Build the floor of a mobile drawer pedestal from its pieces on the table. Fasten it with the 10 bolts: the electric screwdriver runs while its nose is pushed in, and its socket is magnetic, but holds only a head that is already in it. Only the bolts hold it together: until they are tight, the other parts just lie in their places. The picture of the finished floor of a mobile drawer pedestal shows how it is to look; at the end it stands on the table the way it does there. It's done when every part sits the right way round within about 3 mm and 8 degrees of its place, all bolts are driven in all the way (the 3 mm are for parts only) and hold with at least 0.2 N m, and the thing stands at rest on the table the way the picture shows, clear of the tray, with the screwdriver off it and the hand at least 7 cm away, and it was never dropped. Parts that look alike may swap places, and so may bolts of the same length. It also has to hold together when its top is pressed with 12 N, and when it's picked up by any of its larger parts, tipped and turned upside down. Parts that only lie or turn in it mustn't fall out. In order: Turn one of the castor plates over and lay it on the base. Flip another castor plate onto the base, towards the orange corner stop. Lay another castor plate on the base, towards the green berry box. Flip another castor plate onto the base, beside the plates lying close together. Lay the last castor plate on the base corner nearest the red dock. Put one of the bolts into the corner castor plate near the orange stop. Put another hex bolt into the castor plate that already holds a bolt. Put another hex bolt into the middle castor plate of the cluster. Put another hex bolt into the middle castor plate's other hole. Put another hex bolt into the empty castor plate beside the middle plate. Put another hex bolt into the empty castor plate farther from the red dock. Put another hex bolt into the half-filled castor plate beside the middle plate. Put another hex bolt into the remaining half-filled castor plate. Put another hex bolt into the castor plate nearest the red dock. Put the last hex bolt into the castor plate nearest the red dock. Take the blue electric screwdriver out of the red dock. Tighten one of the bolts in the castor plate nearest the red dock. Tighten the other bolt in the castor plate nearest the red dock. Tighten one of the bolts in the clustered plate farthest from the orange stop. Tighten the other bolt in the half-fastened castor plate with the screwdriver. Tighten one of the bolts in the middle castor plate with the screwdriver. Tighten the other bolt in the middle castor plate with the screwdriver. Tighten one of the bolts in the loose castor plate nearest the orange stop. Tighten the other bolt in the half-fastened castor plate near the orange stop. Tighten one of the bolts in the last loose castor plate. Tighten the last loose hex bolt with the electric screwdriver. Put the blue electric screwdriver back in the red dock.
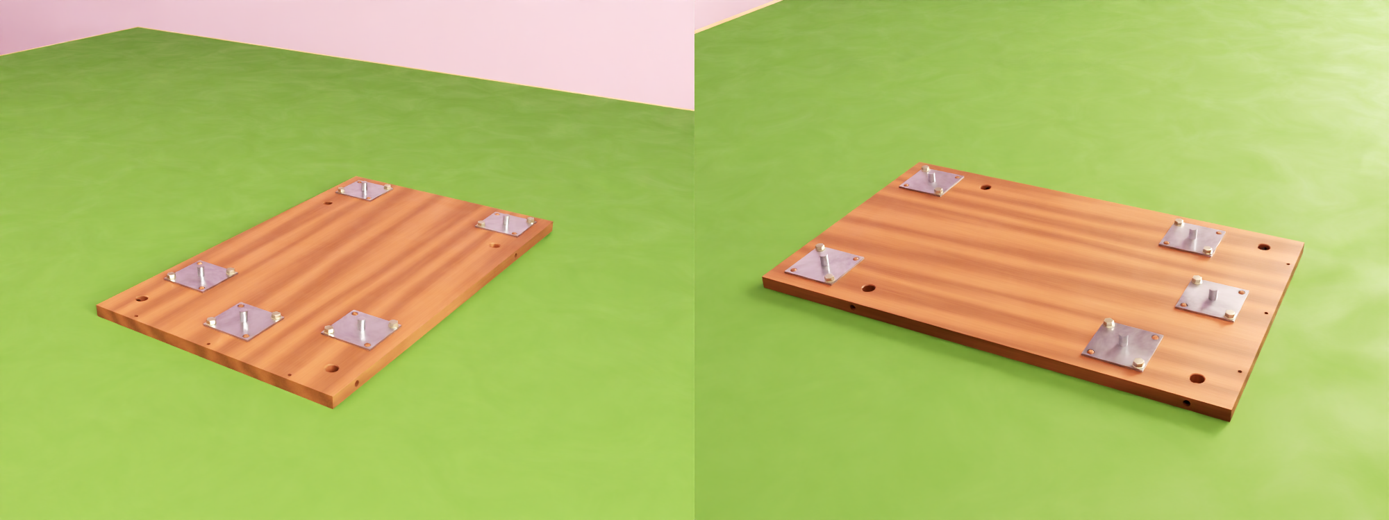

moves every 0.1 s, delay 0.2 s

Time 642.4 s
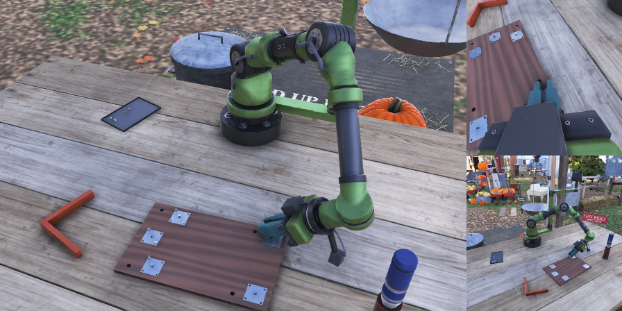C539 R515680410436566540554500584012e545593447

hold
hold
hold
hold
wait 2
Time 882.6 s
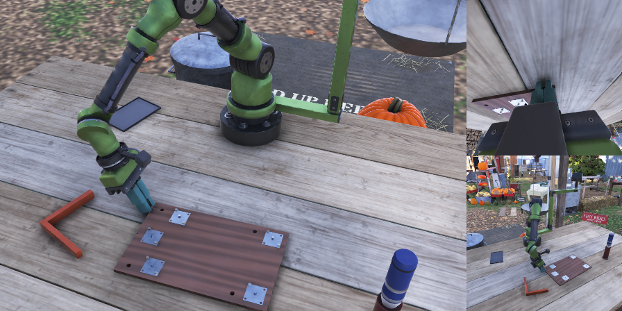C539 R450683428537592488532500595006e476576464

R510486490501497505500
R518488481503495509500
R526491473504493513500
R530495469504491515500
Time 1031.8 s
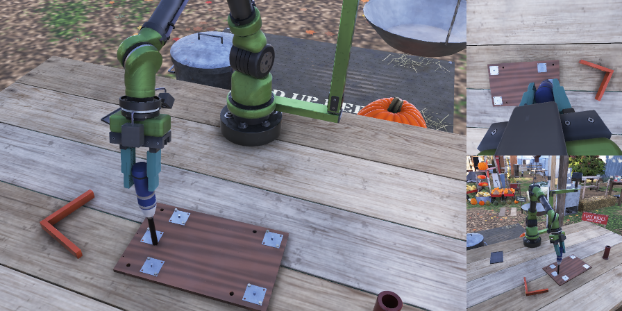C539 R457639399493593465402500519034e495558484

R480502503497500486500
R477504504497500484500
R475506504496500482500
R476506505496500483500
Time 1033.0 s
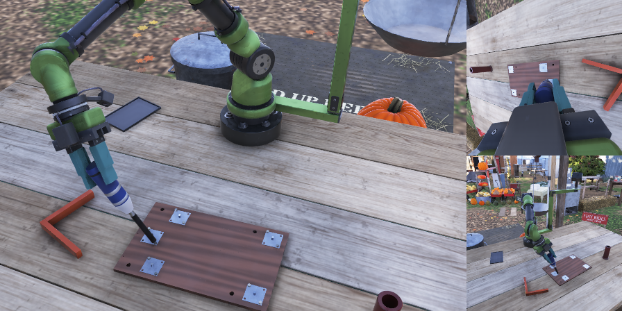C539 R439640403532585457411542517034e472568480

R527489507503493519500
R528492508503493520500
R524494509502493517500
R518496509501495513500
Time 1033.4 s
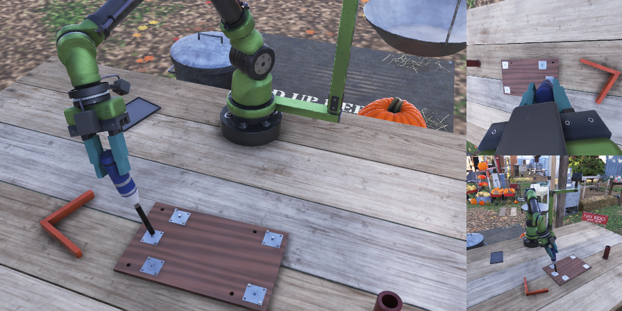C539 R447635405516591462403522512034e484561484

R512498507500497508500
R508499504500498504500
R504499502500499502500
hold
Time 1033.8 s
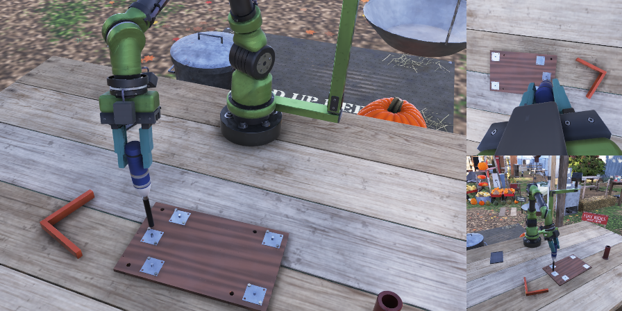C539 R455634408500593464400502505034e495556490

hold
hold
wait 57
R496502501500502500500
R492504501500505500500
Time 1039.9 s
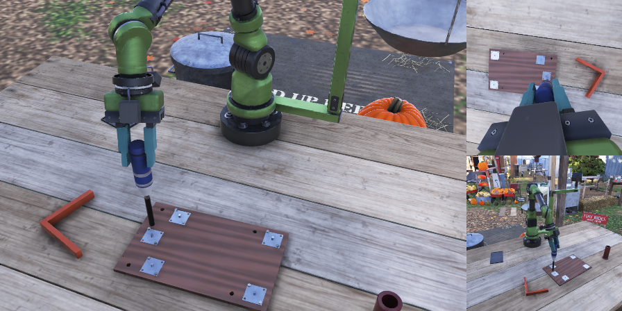C539 R456634408499593464400500504034e497556491

R493505501500507500500
R497504500500507500500
R499504500500507500500
R499502501500507500500
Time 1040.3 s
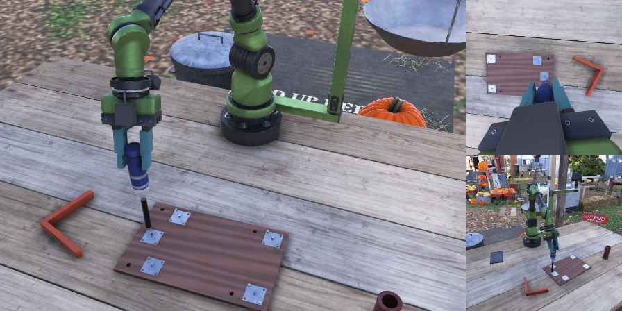C539 R453636409496593464401500511034e496556490

R499504501500505500500
R499507500
R500507500
hold
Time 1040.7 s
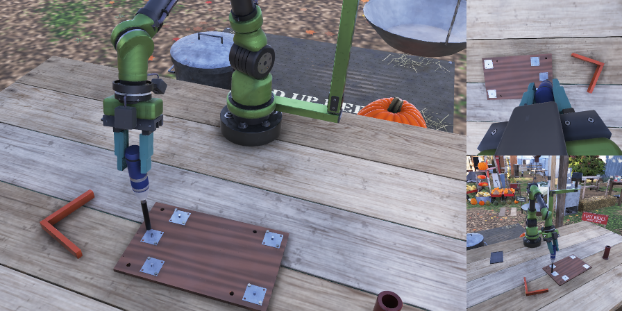C539 R453638409493593465402500519034e496556490

R501504500
hold
R500505500
R500505500
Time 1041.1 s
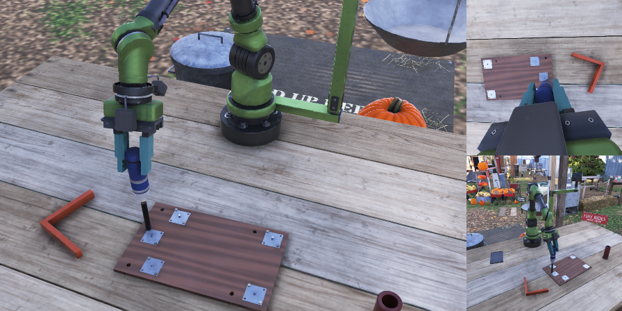C539 R453638409493593465402500520034e496556490

hold
R500505500
hold
hold
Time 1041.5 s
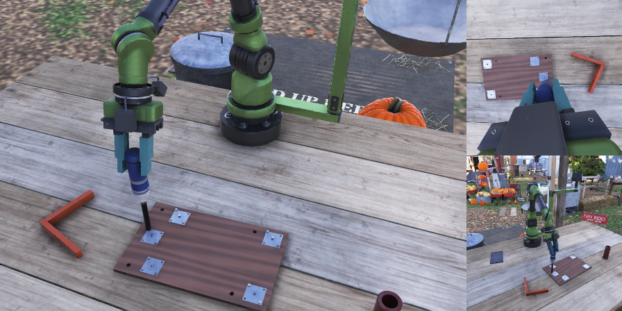C539 R453639409493593465402500520034e496556490

hold
hold
R500505500
hold
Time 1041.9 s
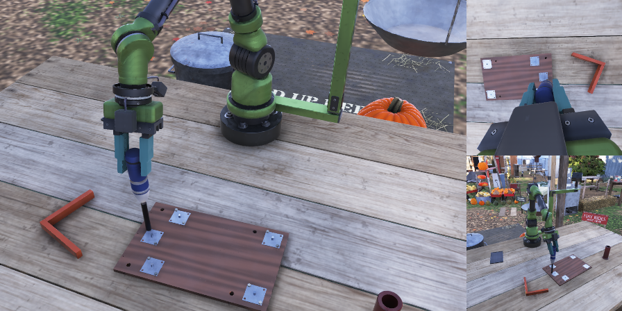C539 R453639409493593465402500520034e496556490

hold
R500505501
hold
hold
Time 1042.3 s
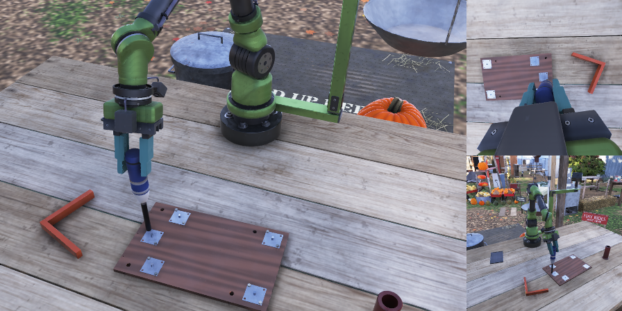C539 R453639409493593465402500520034e496556489

hold
hold
R500505500
hold
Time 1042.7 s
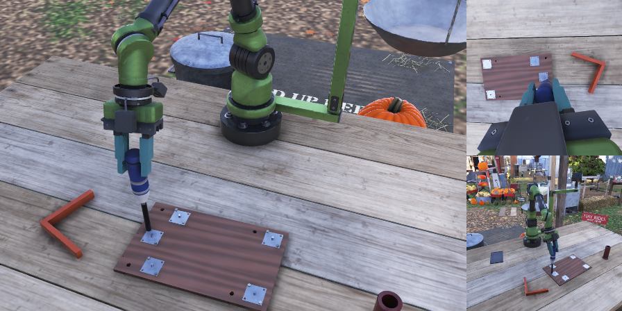C539 R453639409493593465402500520034e496556490

hold
R500504500
hold
hold
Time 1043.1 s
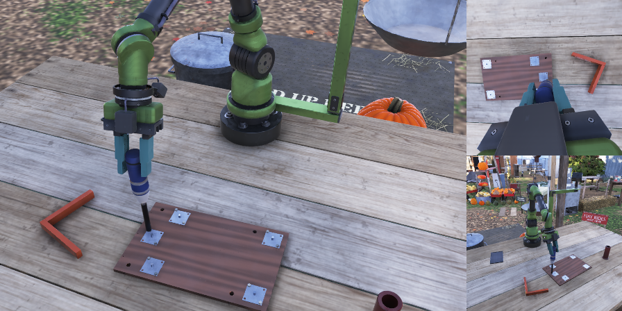C539 R453639409493593465402500520034e496556490

hold
hold
hold
hold
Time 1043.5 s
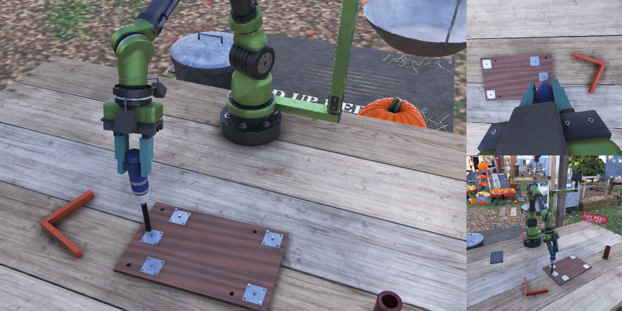C539 R453639409493593465402500519034e496556489

hold
hold
hold
hold
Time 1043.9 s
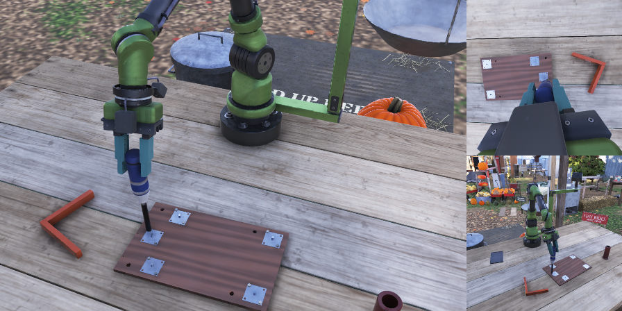C539 R453639409493593465402500519034e496556489

hold
hold
hold
hold
hold
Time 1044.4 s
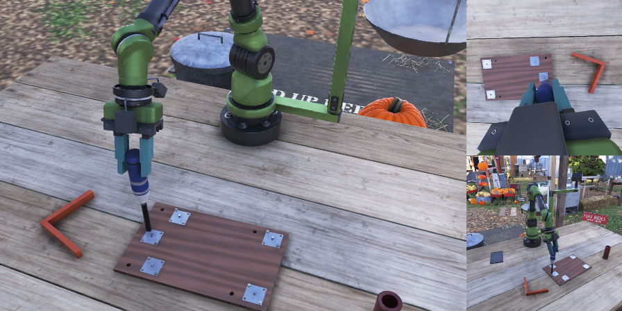C539 R453639409493593465402500519034e496556489

hold
hold
hold
hold
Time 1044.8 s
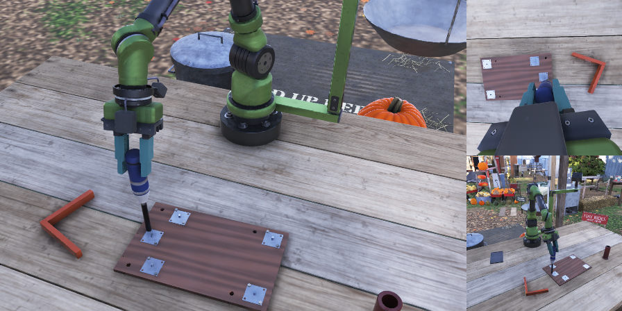C539 R453639409493593465402500520034e496556489

hold
hold
hold
hold
hold
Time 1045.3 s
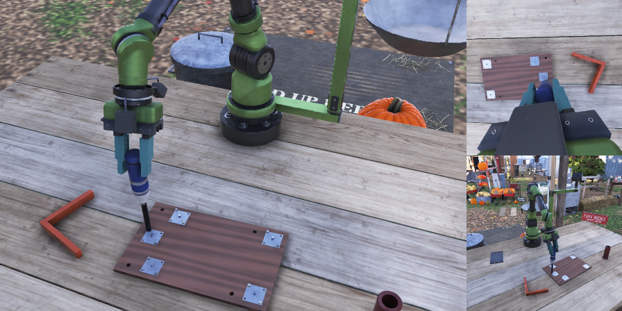C539 R453639409493593465402500520034e496556489

hold
hold
hold
hold
hold
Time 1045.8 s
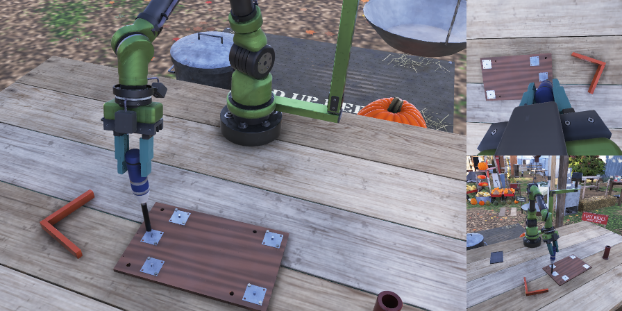C539 R453639409493593465402500520034e496556489

hold
hold
hold
hold
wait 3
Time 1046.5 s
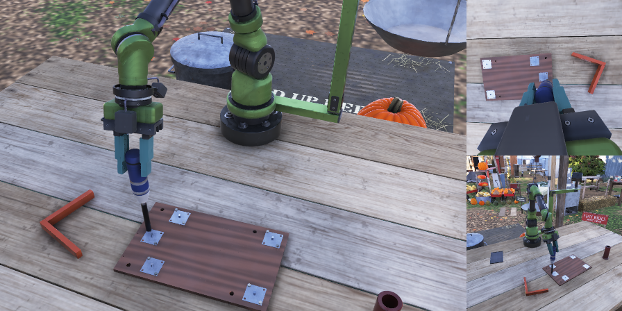C539 R453639409493593465402500520034e496556489

hold
hold
hold
hold
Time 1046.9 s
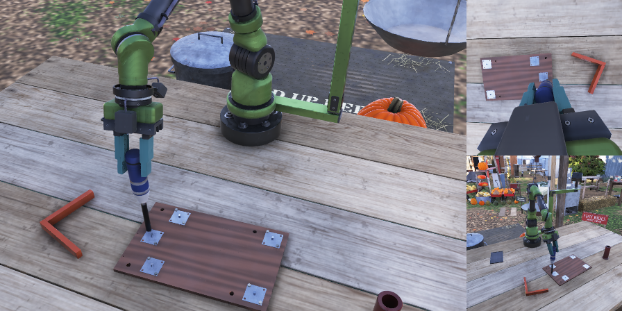C539 R453639409493593465402500520034e496556489

hold
hold
hold
hold
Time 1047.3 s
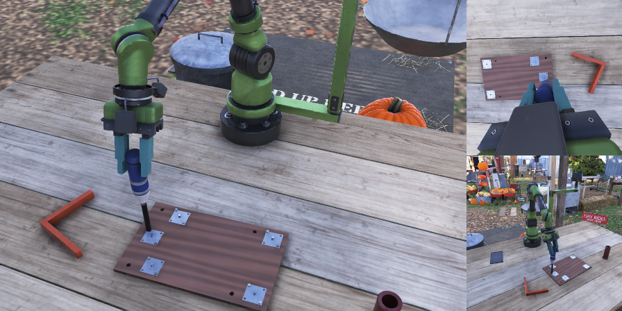C539 R453639409493593465402500520034e496556489

hold
hold
hold
hold
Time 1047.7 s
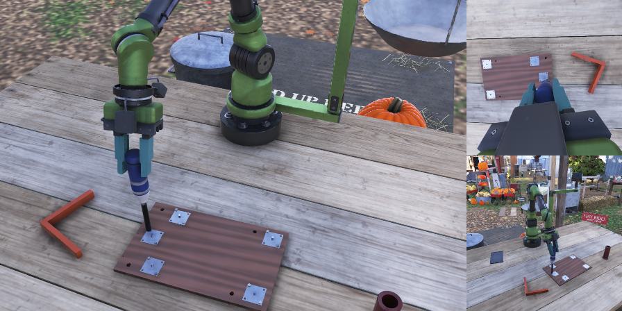C539 R453639409493593465402500520034e496556489

hold
hold
hold
hold
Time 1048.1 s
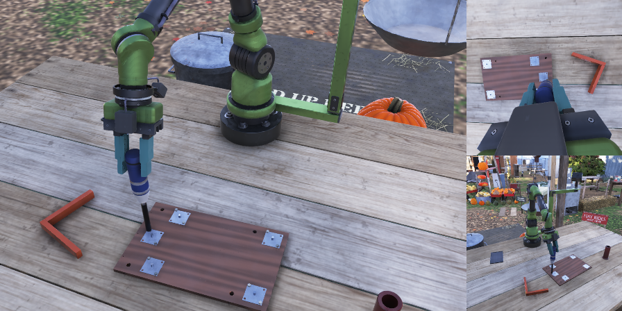C539 R453639409493593465402500520034e496556489

hold
R502503500500500502500
R509501498501500506500
R516500496502500510500
R521503494503500514500
R524505494503499516500
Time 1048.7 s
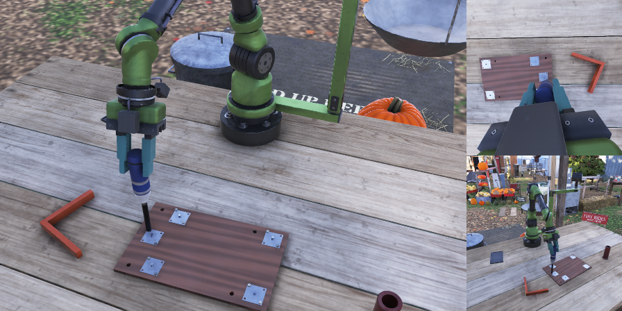C539 R454639409490593466402496520034e497556490

R525507494503499517500
R525508495502499516500
R522508496502499514500
R517506497501499510500
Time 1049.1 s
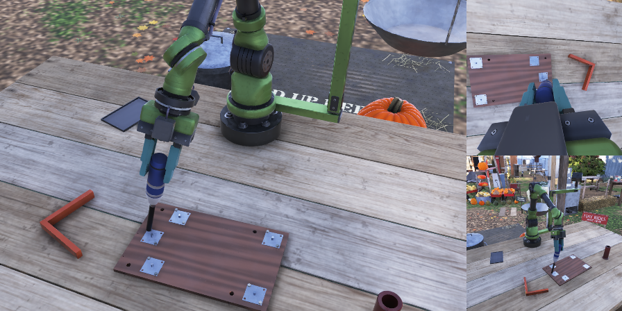C539 R464640406468590471406473519034e503555490

R510500498500499505500
R505494499500500501500
R502490501500500500500
R499487504500499499500
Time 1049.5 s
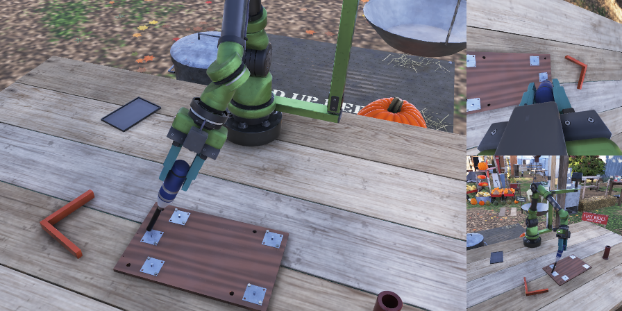C539 R471642405454585472411458517034e506555488

R495483513499497492500
R491483522499495485500
R487486529498493480500
R486491531497492479500
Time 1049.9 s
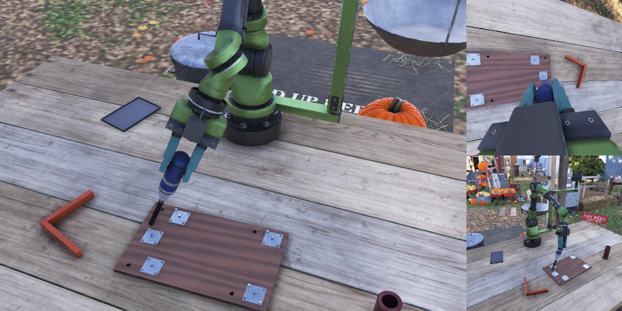C539 R471637407459587471409463516034e507554493

R487495528497493481500
R490498521498494485500
R494501512499496491500
R498504505
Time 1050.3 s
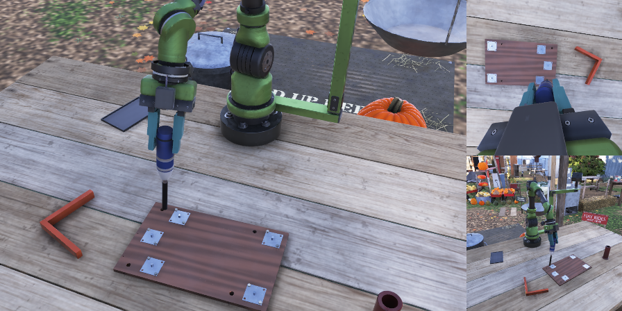C539 R466633420489593465401491507034e508553503

R500504501
R500501500500500500500
hold
hold
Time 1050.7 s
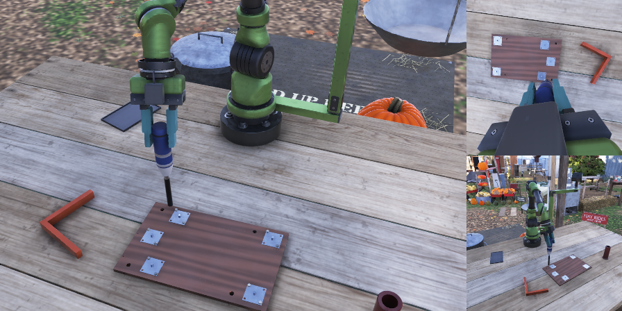C539 R464634423498593464400499504034e508553502

hold
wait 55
R503500500500501500500
R508502499500504500500
R509503499500506500500
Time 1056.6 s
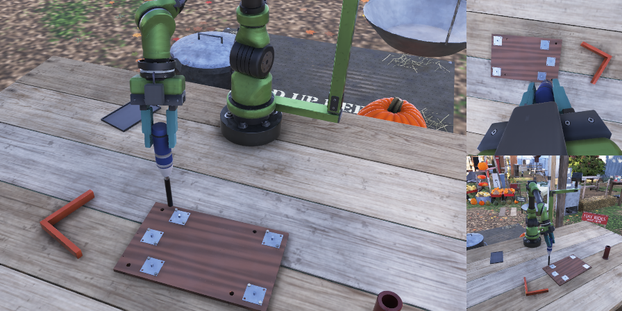C539 R464634423498593464400500504034e508553502

R504503499500507500500
R499503500500507499500
R498503500500507500500
R499504500500506500500
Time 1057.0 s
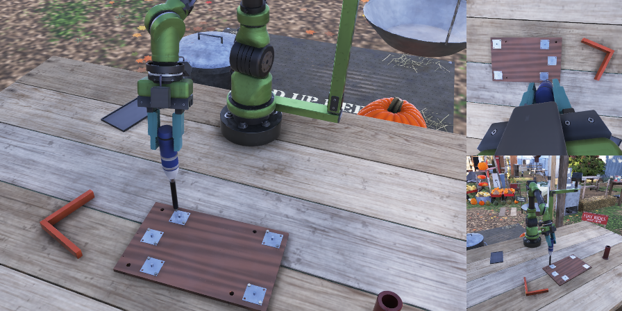C539 R466636422495593464401500513034e508553503

R500506499
R500507500
R500506500
R500505500
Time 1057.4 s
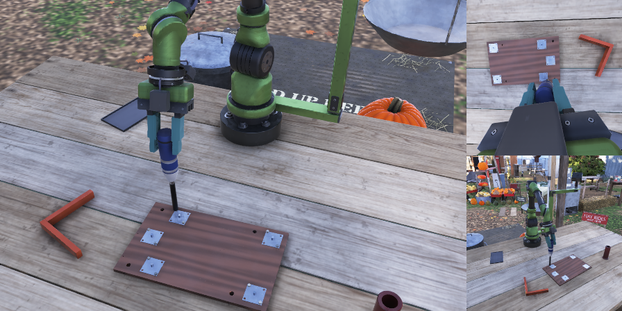C539 R466638422493593465402500520034e508553503

R500505500
hold
R500504500
hold
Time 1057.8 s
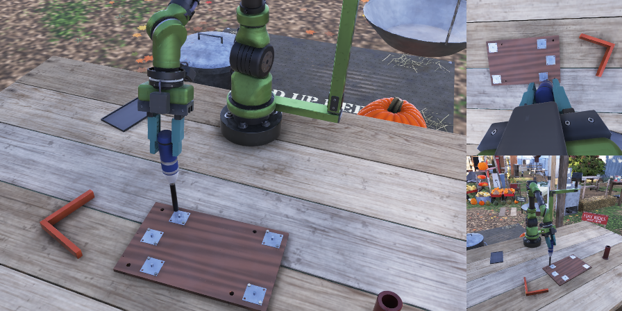C539 R466638422493593465402500520034e508553502

R500504500
hold
R500505500
hold
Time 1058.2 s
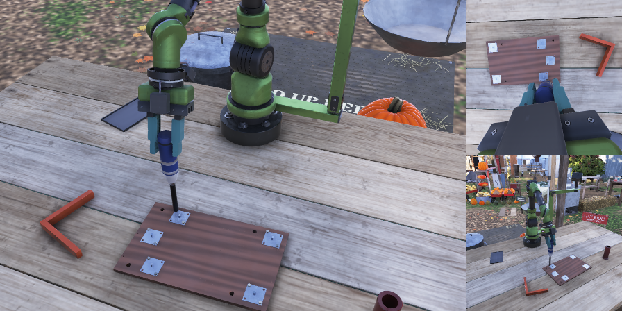C539 R466639422493593465402500520034e508553502

R500505500
hold
R500505500
hold
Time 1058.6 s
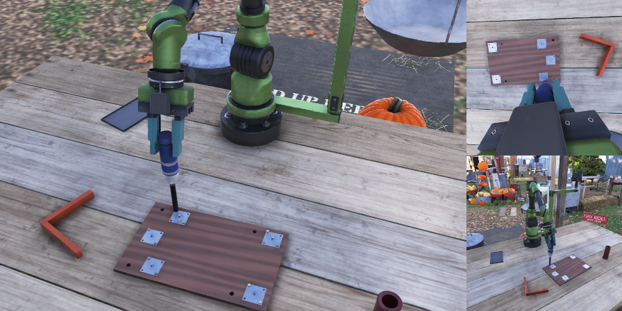C539 R466639422493593465402500520034e508553502

hold
hold
hold
hold
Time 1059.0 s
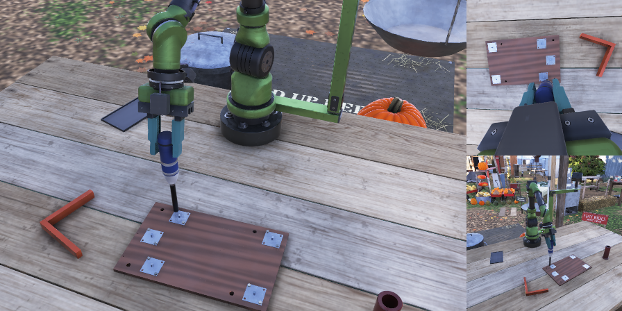C539 R466639422493593465402500520034e508553502

hold
hold
R501505501
hold
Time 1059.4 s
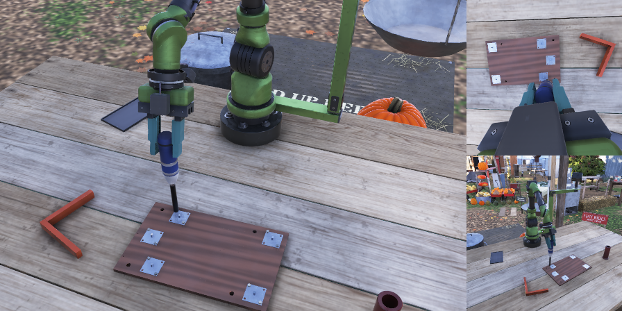C539 R466639422493593465402500520034e508553502

R500504500
R500504500
hold
hold
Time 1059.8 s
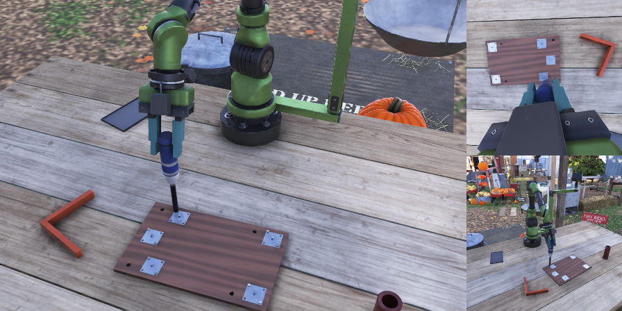C539 R466639422493593465402500519034e508553502

hold
hold
hold
hold
hold
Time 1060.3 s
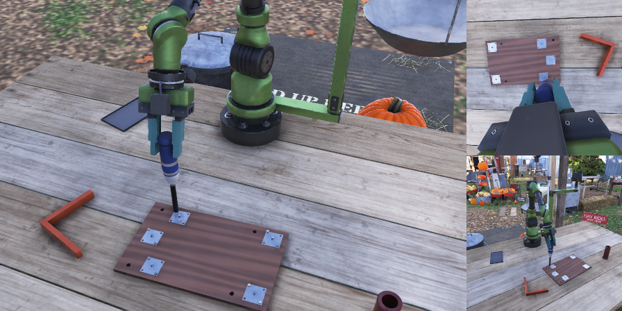C539 R466639422493593465402500519034e508553502

hold
hold
hold
hold
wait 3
